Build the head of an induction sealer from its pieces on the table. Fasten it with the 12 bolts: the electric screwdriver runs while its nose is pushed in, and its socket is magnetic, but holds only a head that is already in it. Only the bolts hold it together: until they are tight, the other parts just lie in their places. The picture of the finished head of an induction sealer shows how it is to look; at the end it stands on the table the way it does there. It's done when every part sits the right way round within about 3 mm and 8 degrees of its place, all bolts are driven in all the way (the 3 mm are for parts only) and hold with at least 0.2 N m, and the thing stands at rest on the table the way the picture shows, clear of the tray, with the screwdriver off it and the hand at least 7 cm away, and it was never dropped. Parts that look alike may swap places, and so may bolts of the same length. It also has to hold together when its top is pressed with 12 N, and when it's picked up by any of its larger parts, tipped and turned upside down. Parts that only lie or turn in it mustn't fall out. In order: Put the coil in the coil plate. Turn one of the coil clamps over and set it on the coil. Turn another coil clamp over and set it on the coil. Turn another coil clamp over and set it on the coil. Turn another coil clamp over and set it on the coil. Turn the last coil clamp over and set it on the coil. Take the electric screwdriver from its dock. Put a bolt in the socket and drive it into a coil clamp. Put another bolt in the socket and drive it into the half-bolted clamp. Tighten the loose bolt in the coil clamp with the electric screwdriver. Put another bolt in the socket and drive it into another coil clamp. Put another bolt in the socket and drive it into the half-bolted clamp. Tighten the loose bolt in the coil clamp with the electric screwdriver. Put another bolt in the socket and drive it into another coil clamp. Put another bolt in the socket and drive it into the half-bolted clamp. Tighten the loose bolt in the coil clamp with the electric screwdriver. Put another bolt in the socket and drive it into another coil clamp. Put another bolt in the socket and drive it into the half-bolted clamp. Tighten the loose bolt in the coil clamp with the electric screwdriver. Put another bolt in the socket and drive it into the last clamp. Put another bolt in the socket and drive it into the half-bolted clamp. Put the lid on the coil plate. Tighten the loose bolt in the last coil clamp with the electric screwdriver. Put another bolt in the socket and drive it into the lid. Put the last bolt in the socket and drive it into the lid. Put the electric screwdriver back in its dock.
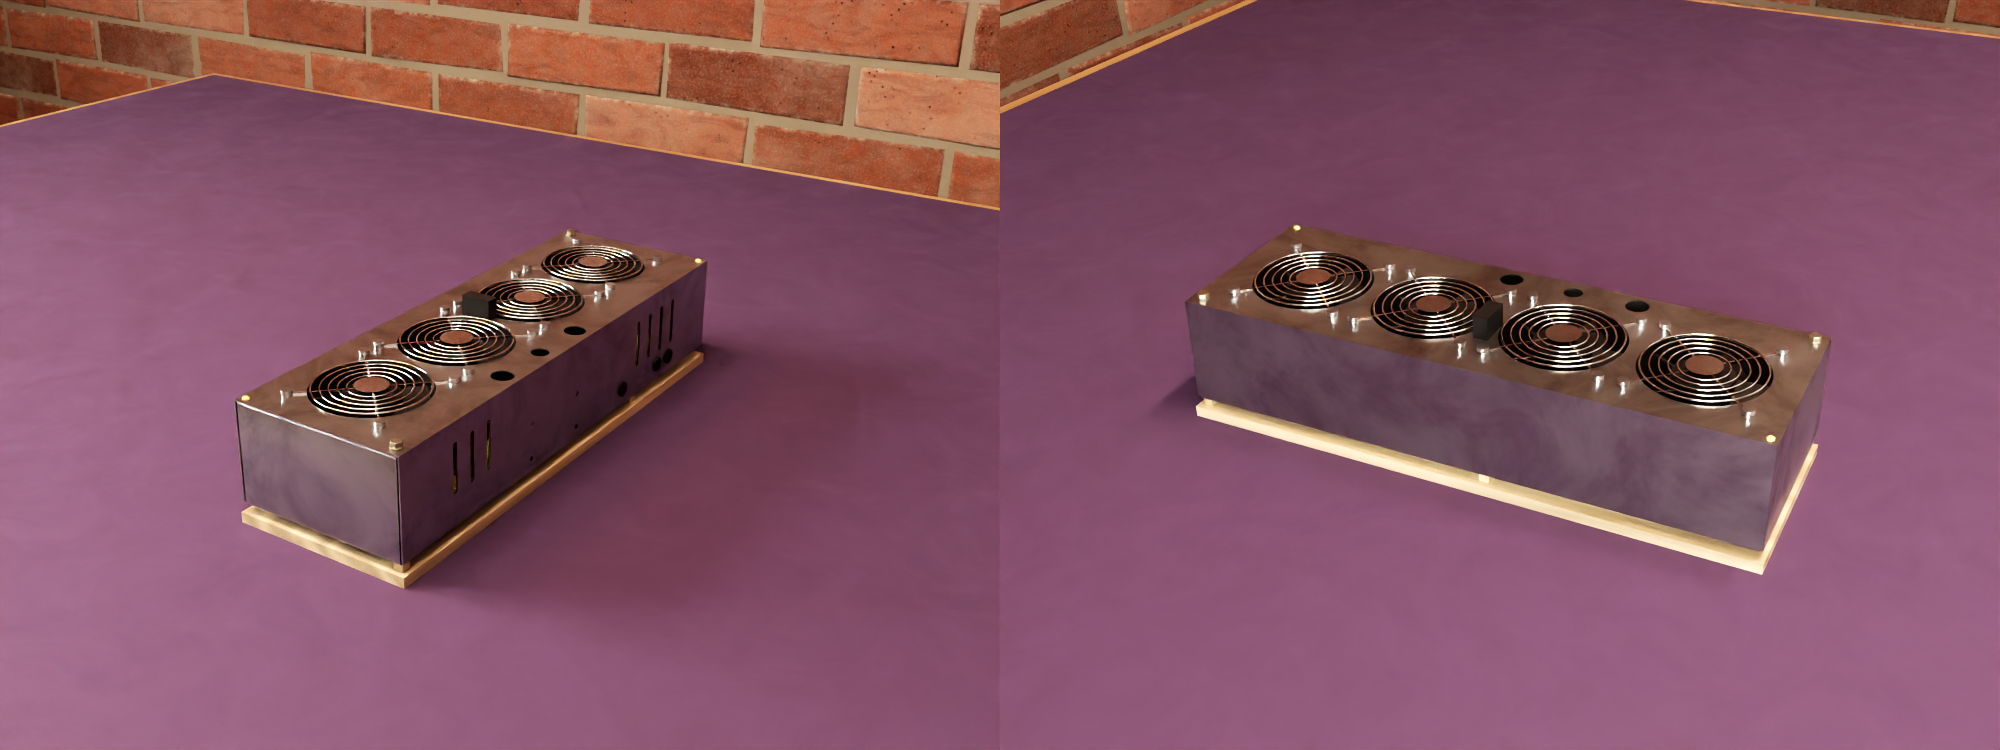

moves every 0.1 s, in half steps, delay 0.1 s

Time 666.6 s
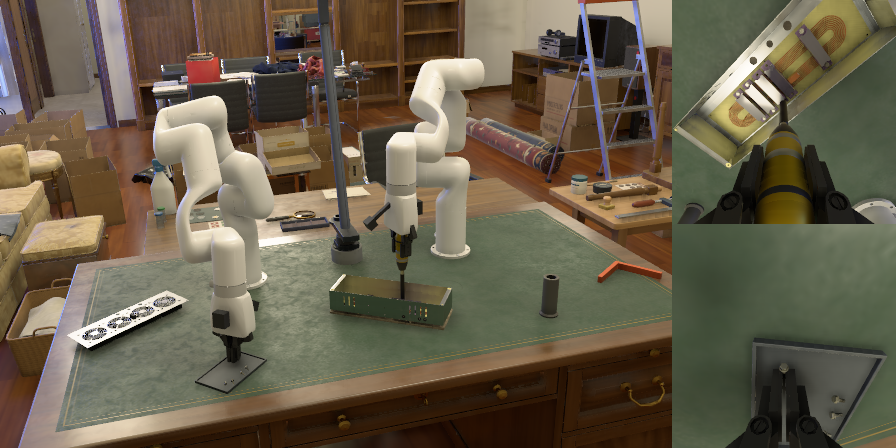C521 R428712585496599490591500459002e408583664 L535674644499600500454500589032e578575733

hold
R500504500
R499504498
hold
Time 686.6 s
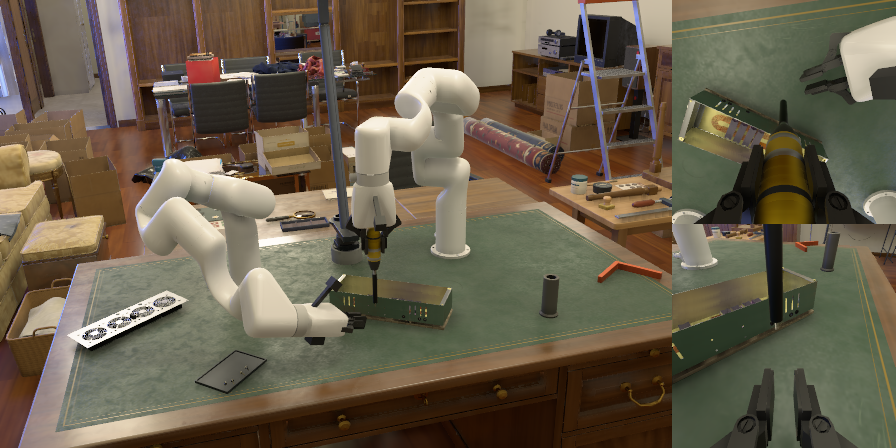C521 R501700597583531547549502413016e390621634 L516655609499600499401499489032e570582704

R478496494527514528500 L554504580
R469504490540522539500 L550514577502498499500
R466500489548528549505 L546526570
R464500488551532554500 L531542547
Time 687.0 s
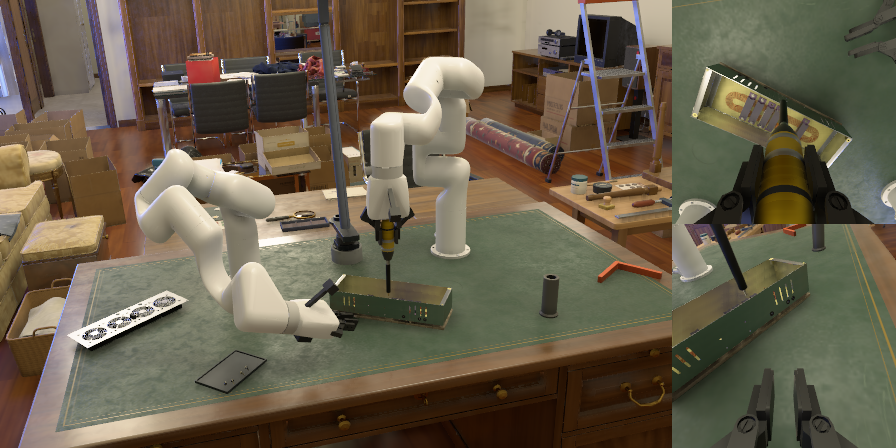C521 R496699595581539545535530411016e394612637 L526657624499600498401499489032e576577720

R460500486552538556500 L515554526
R461504488551542554500 L502550508
R461504488550544552500 L498538501
R461502483549546550500 L500522500
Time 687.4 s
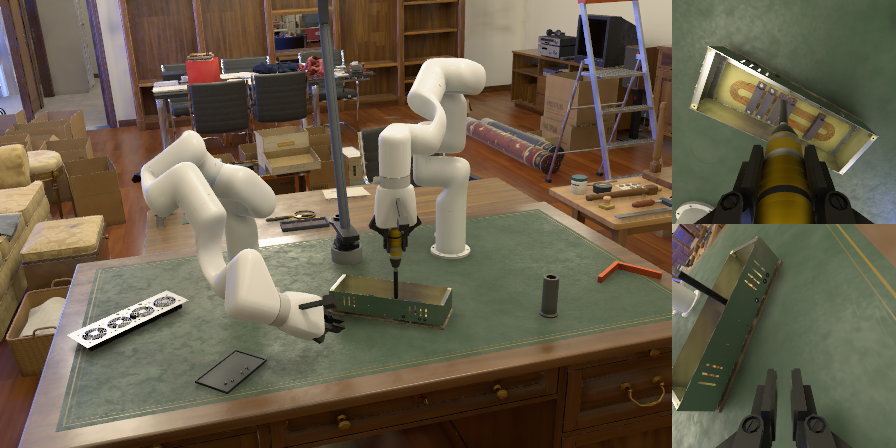C521 R489700592575553540492567426011e402601642 L529667629500600499401500488032e576577721

R461504483546548550500 L499506498
R462502485545552551500
R463500487544554549500
R460500486542558545500
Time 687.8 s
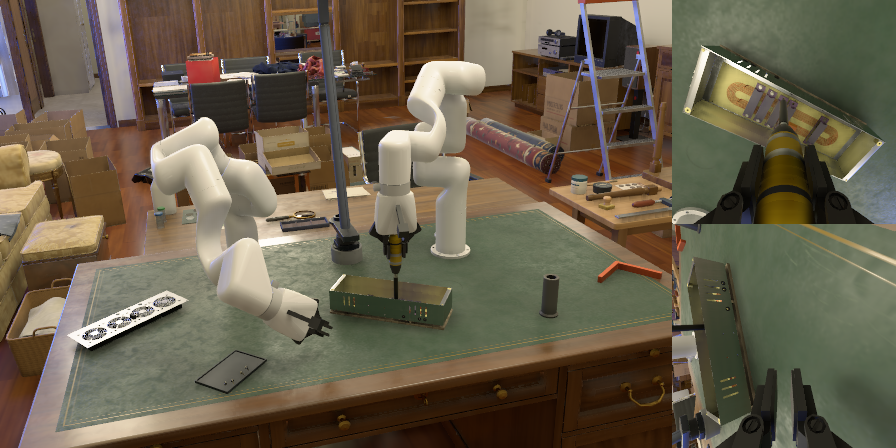C521 R481700589567566535446575461011e409594647 L529669629500600499401499488032e576577720

R459500484539560545500
R462500485536562544500
R460502486535562542500
R461502488534566540500
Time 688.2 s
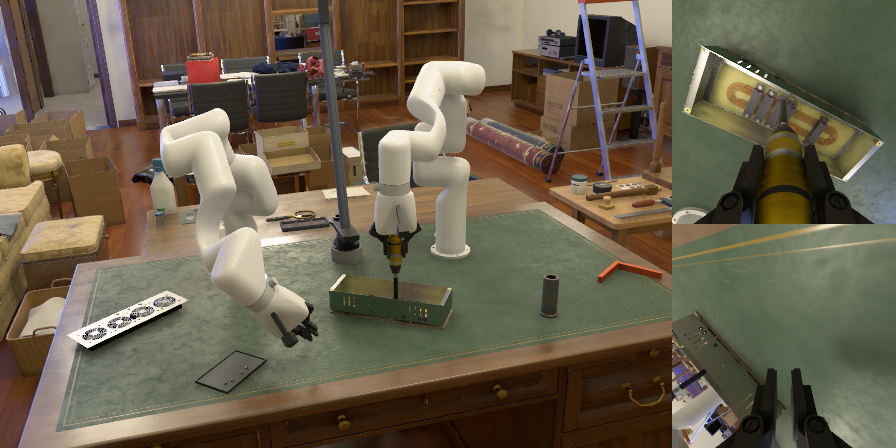C521 R473700586558577527419558510011e415589652 L529669629500600499401499488032e576577720

R461502488532568540500
R463500487528568537500
R463502487527570535500
R460502486524574535500
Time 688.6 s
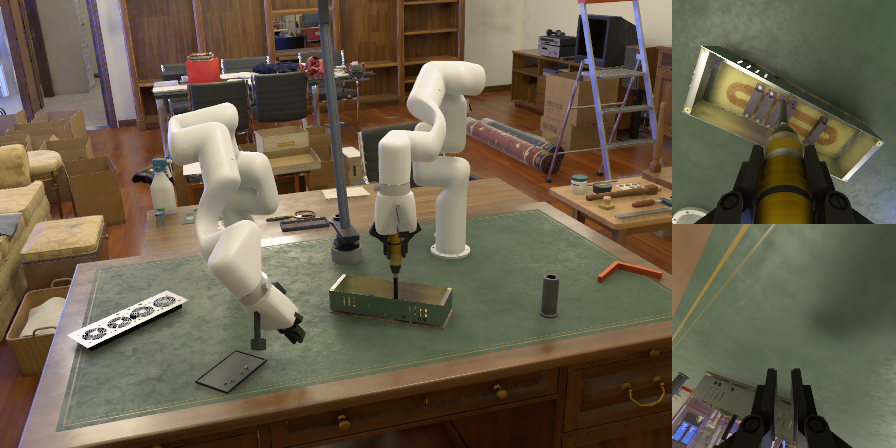C521 R465700583547586520424528559011e419586656 L529669629500600499401499488032e576577720

R463502487523574533500
R462500485519576530500
R463500487517576530500
R462500485514580529500
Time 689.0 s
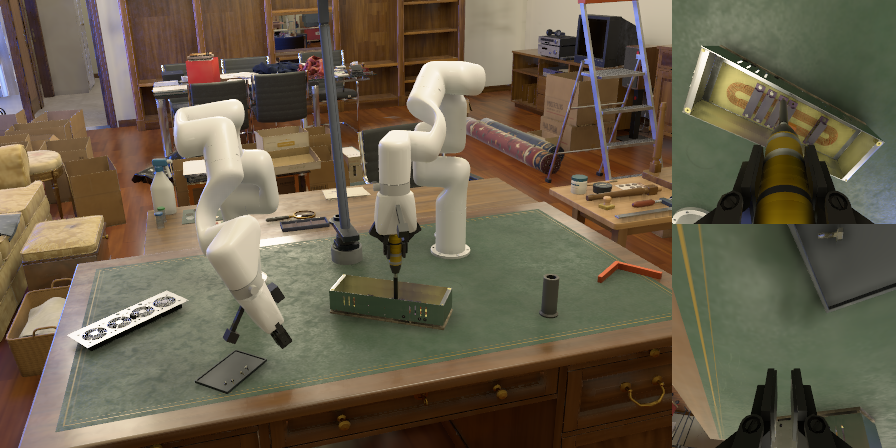C521 R457701580536593512462503593011e422584660 L529669629500600499401499488032e576577720

R463500487512578525500
R464502488509572520500
R469500490506558515500
R477500492502544512500
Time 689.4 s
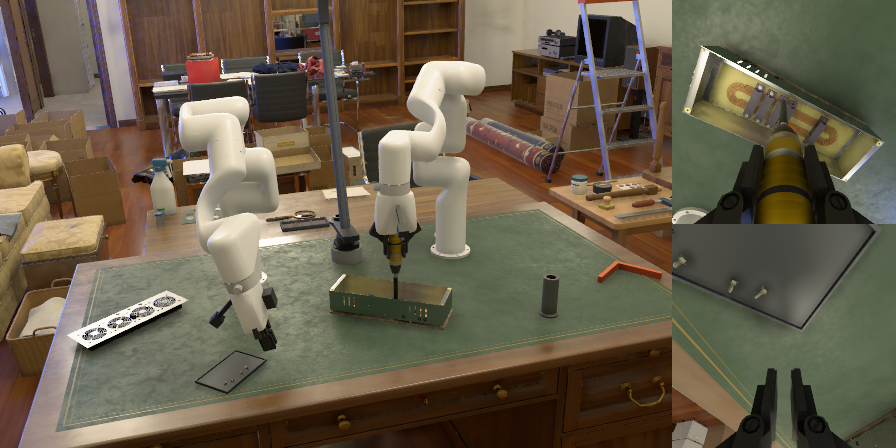C521 R449701577524597503515493599011e424583663 L529669629500600499401499488032e576577720

R479500491502540512500
R482500492501540511500
R480500493500542509500
R483500494500540509500
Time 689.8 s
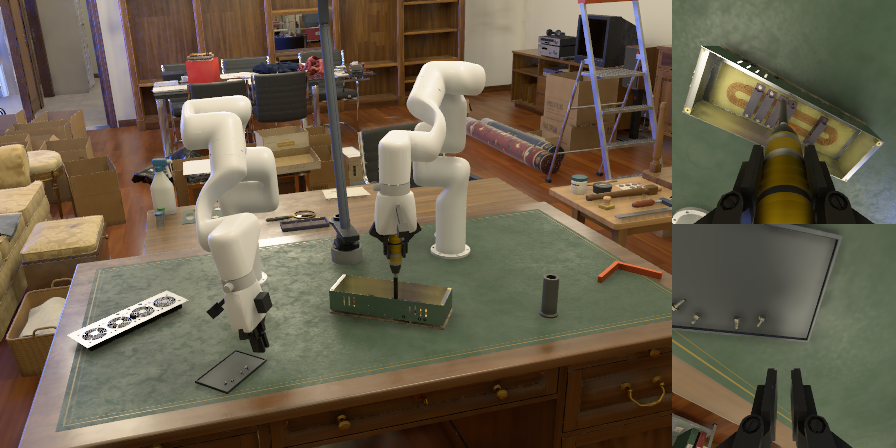C521 R445701576517598499543494590011e425582664 L529669629500600499401499488032e576577720

R480500493500540509500
R480500493499542507500
R477502492498546508500
R480508493498542508500
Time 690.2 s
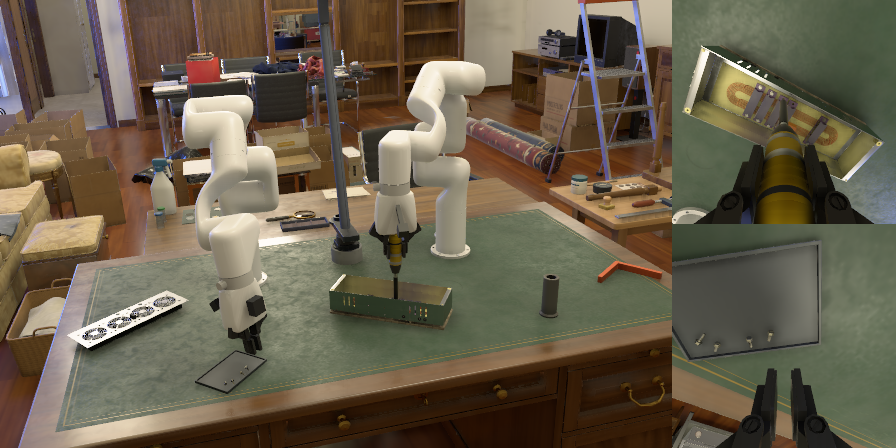C521 R441701574511599495568496573011e426582664 L529669629500600499401499488032e576577720

R485514494498530505500
R490516499499516503500
R497508499498506501500
R502502499
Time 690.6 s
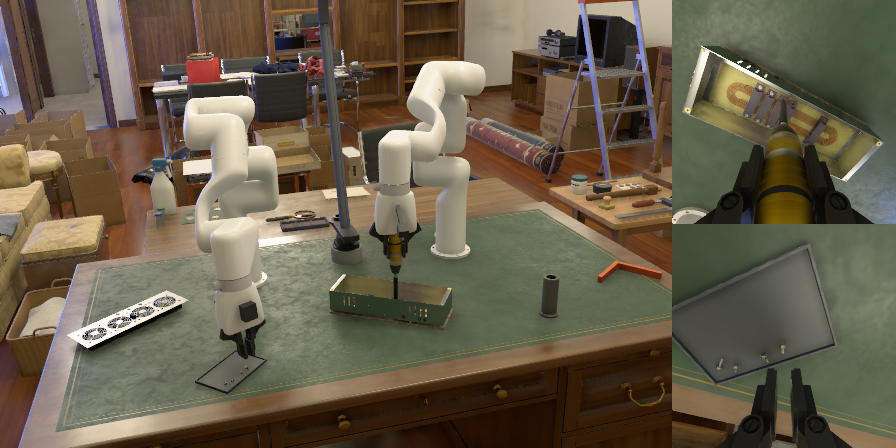C521 R438703573506599492581500559011e427582663 L529669629500600499401499488032e576577720

hold
hold
hold
hold
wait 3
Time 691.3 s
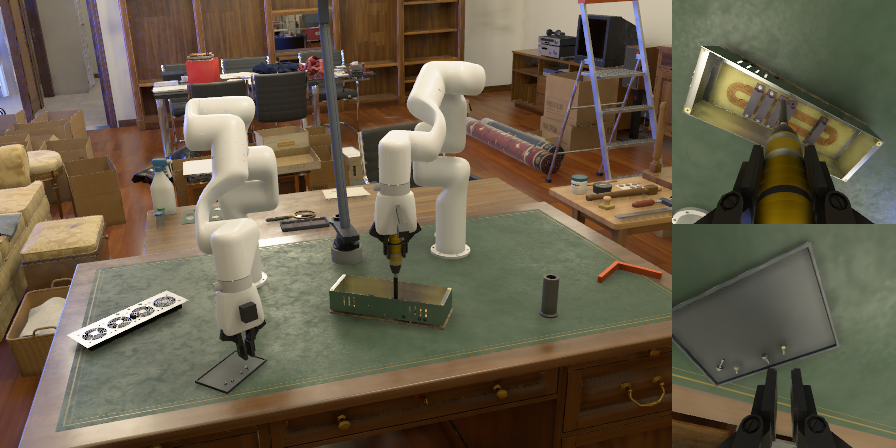C521 R438703573506599491581500559011e427582663 L529669629500600499401499488032e576577720

hold
hold
hold
hold
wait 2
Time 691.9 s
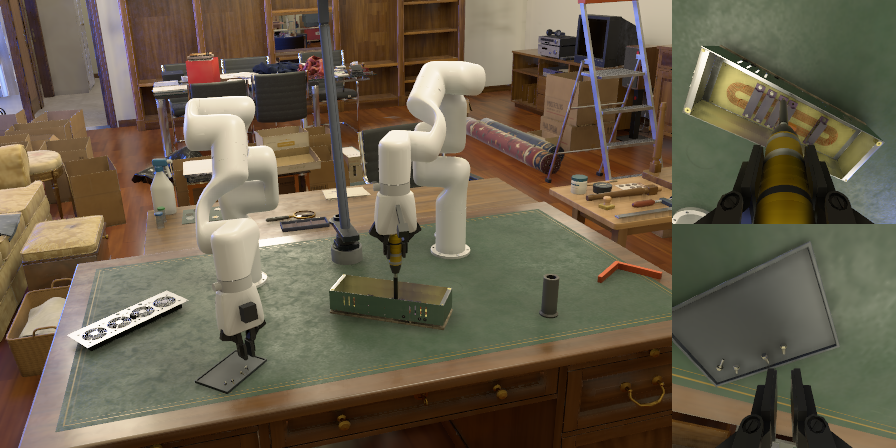C521 R438703573506599491581500559011e427582663 L529669629500600499401499488032e576577720

hold
hold
hold
hold
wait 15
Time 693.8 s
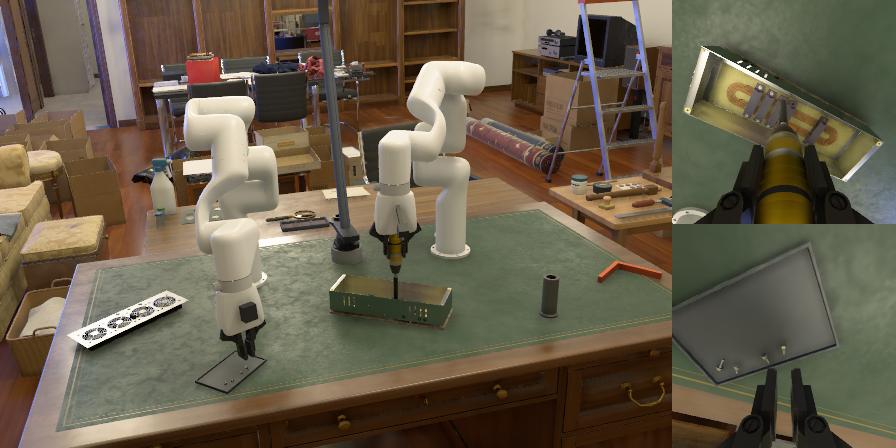C521 R438703573506599491581500559011e427582663 L529669629500600499401499488032e576577720

hold
hold
hold
hold
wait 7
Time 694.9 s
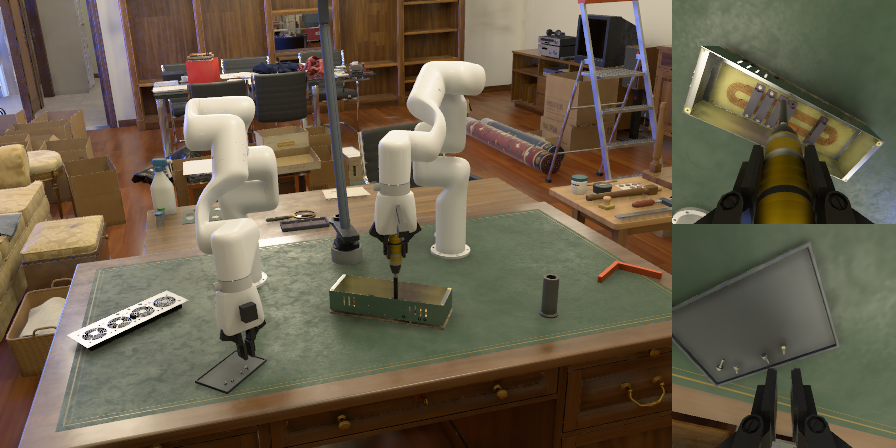C521 R438703573506599491581500559011e427582663 L529669629500600499401499488032e576577720

hold
hold
hold
R496506505505500504500 L500500500
R491516512516498512500 L498504501
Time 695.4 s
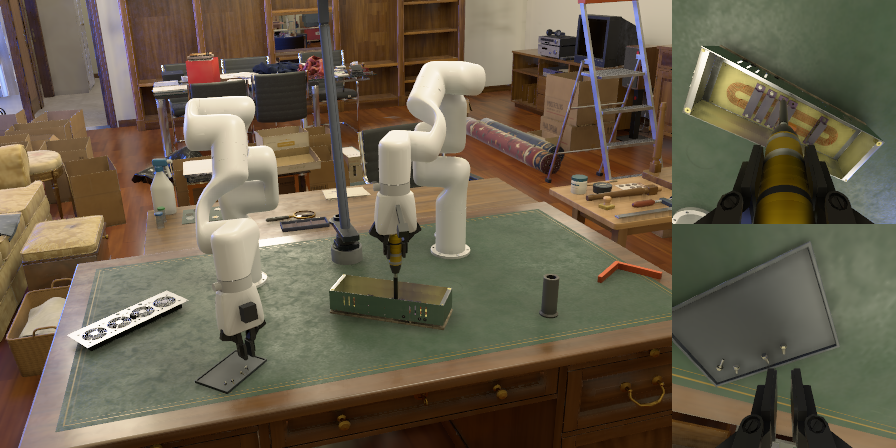C521 R438703573505600492581500559011e427583663 L529669629499600499401499488032e576577720

R486528520523498517500 L498510501
R484534520524498519500e506518467 L499512503
R486532517517500514500 L501512502
R495522507508500507500 L500508500
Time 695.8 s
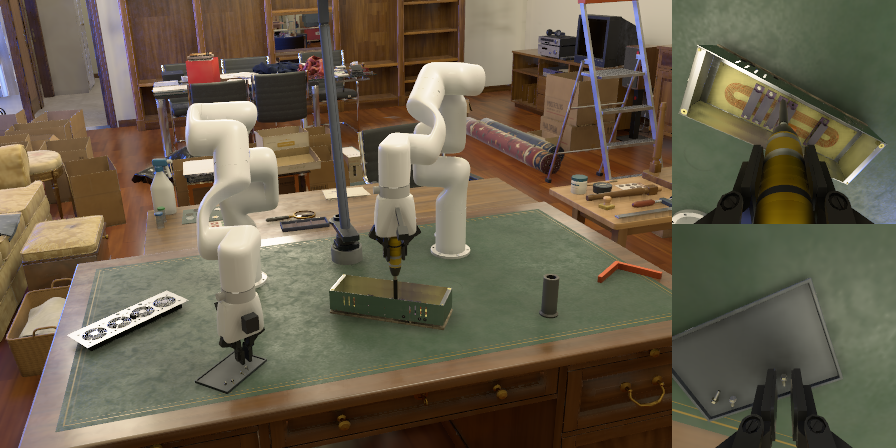C521 R435710577494600507580500560011e429586657 L529672629500600499401499489032e576577720

R501512502 L499504498
R500508500 L500500500
R500506500
R500506500 L502498499
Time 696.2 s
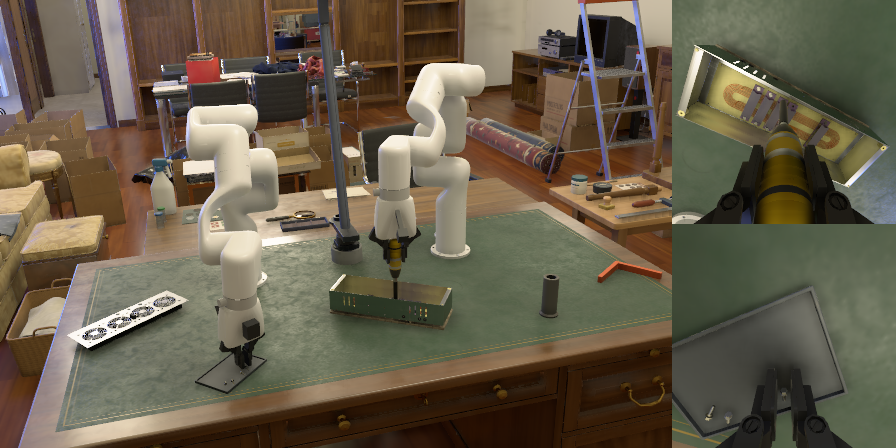C521 R435712577493599508580500560011e429587656 L529673629500600499401499488032e576577719

L499498498
R500502500
R500500500500500500496 L497500499
L499500498
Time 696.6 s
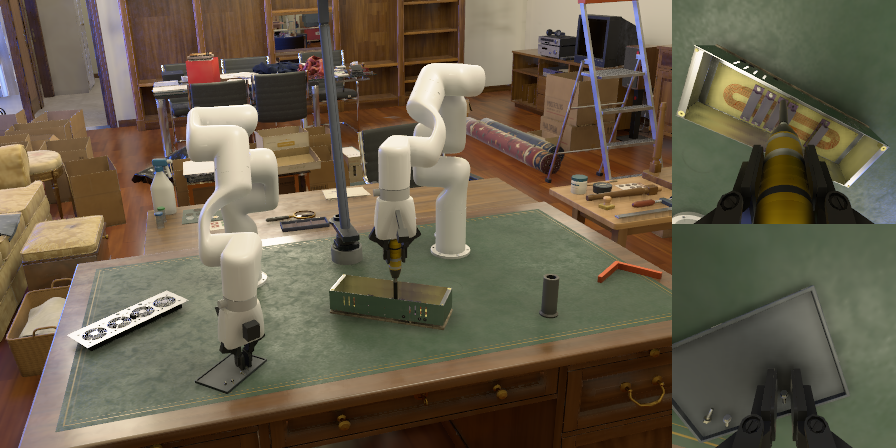C521 R435712577493599508580500560011e429587655 L529673629500600499401499488032e576577719

L501502497
R500500500500500500504
R499500503500492500500 L502502499
R495498507500482500500 L503502501
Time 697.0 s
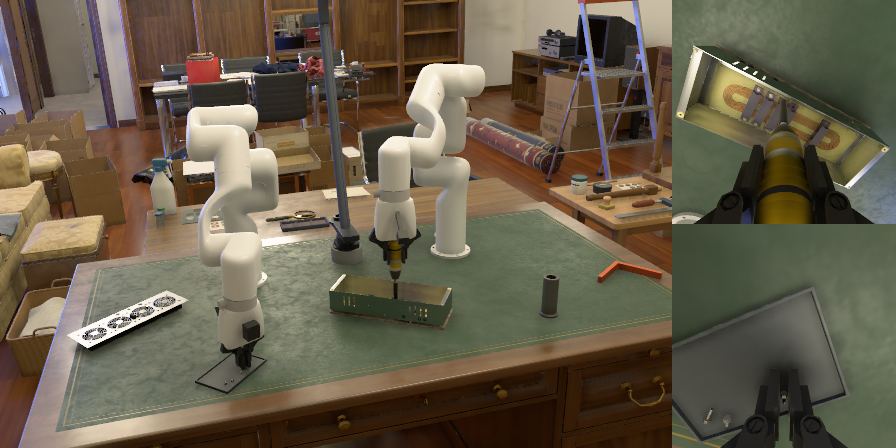C521 R435712577493599508579500561007e429587656 L529673629500600500401500489032e576577719

R489498513500470500500 L502504503
R486498515499460498500
R486500517500460500500 L499500503
R490502515500468500500
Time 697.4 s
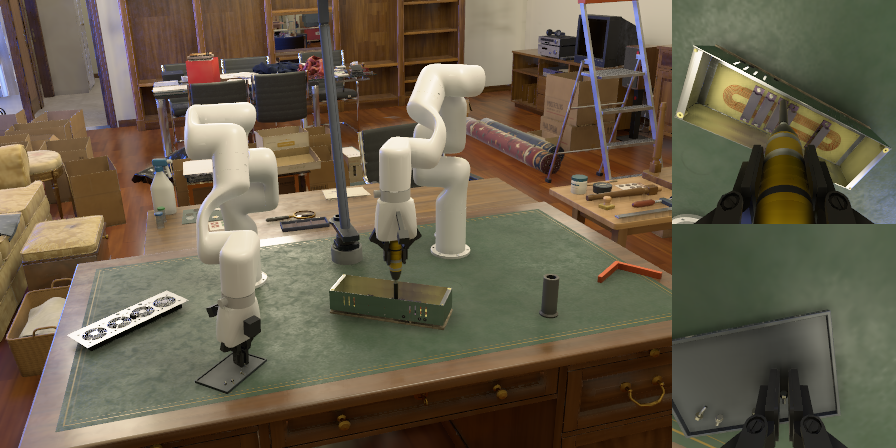C521 R432712580492599506561500579007e428585658 L529674629499600499401499488032e576577719

R494502510500480500514 L498500501
R495502503500492500504 L500500500
hold
R502500499 L501500502
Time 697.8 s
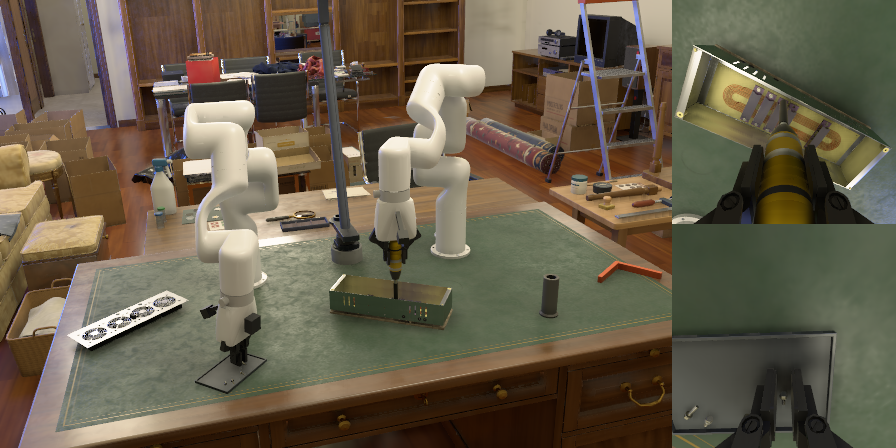C521 R431712582491599505554500584011e427585659 L529674629500600499401499489032e576577719

R502494499
R502482499499500498500 L497500504
R509470492495500491500 L497498499
R522464485488500479503 L499498498
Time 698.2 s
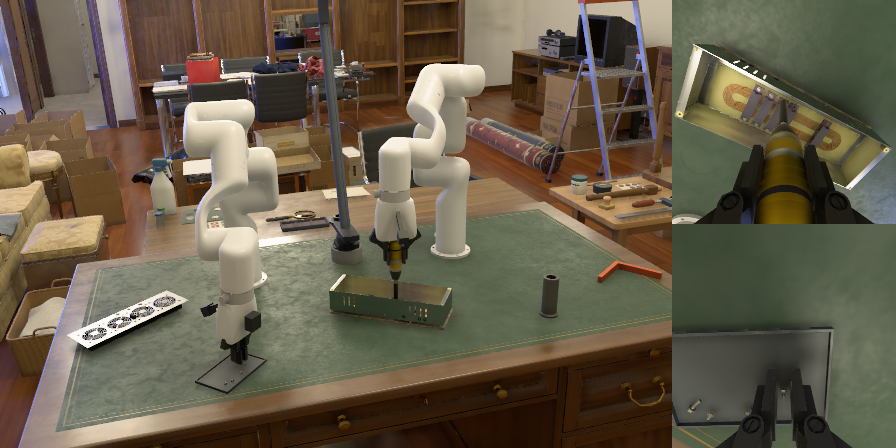C521 R432709581493600504554500584011e427584661 L529674630500600499401500488032e576577719

R529466482484500475500
R521474484485500478500
R514488492492500486494 L501500502
R504494495496500493500
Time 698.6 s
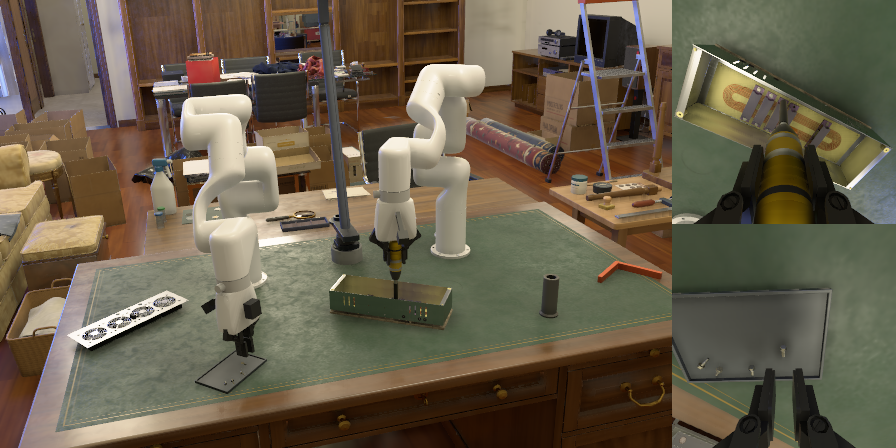C521 R437704578508600495554500584014e425582665 L529674629500600499401500488032e576577719

hold
hold
hold
hold
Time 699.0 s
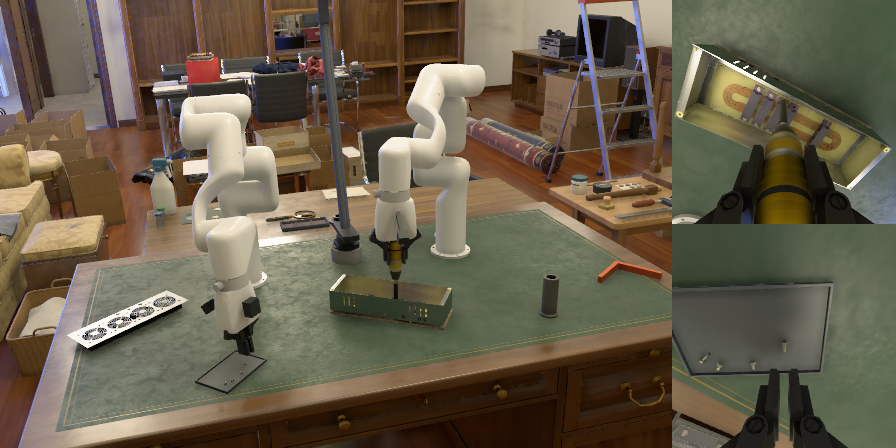C521 R437704578509599495554500584007e424581665 L529674630500600499401499488032e576577719

hold
hold
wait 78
R502504499
R502516499500498500500 L500504500
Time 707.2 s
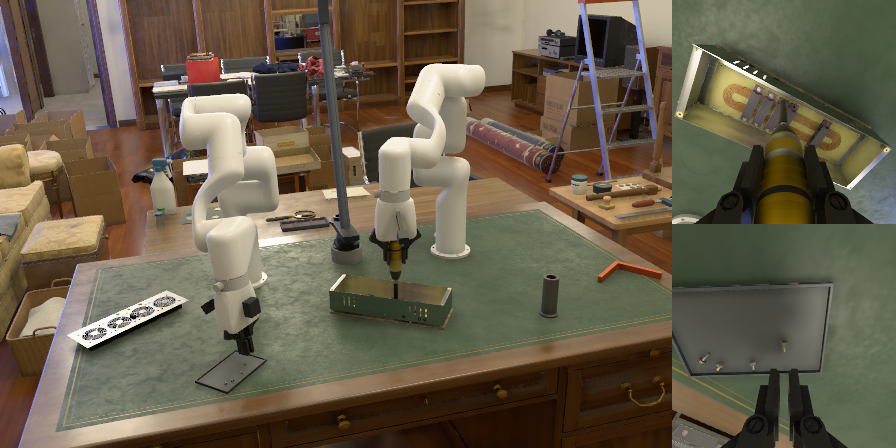C521 R437704578509599495554500584007e424582665 L529674630500600499401499488032e576577719

R503528501500496500500 L501508502
R501534502500494500500 L501510502
R500530500 L502512503
R500522500 L501512502
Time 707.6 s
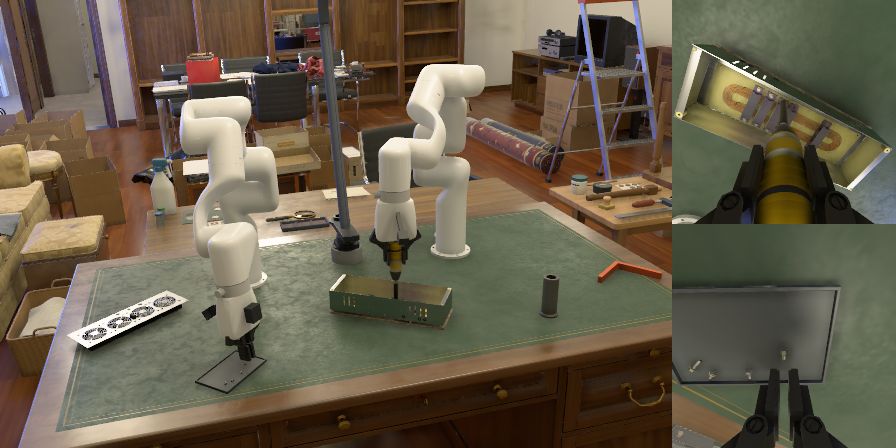C521 R437709578509599495552500586007e425584661 L529674630500600499401499488032e576577719

R502512499
R503510501
R501508502 L501510502
R500506500
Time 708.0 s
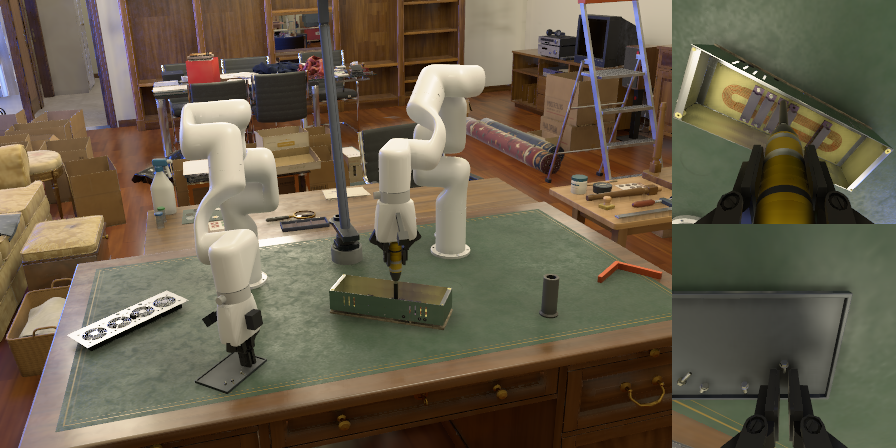C521 R437712578509599495551500586007e425584660 L529675629500600499401499488032e576577719

R500504500
R500504500 L501510502
R500506500
L501512502
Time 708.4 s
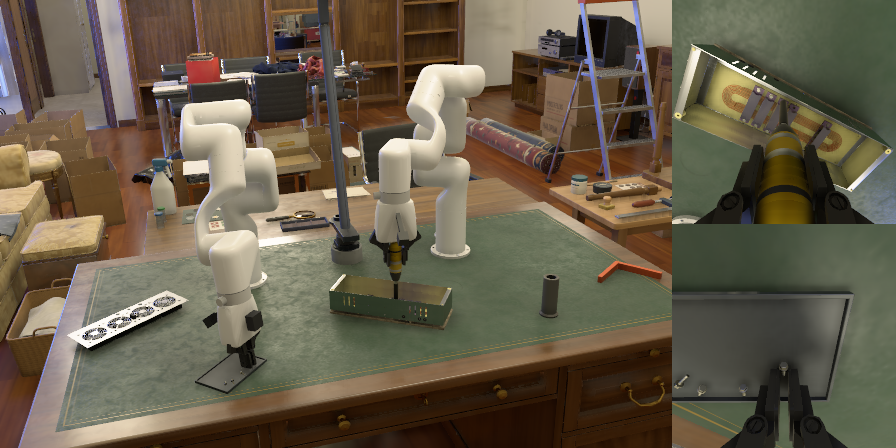C521 R437712578509599495552500586007e425584659 L529675629500600499401499488032e576577719

hold
hold
hold
hold
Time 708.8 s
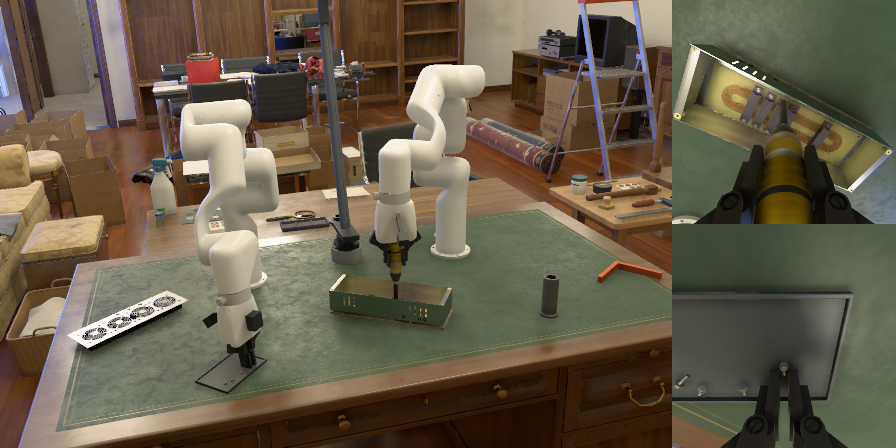C521 R437712578509599495552500586007e425584659 L529675629500600499401500488032e576577719

hold
L502512503
hold
hold
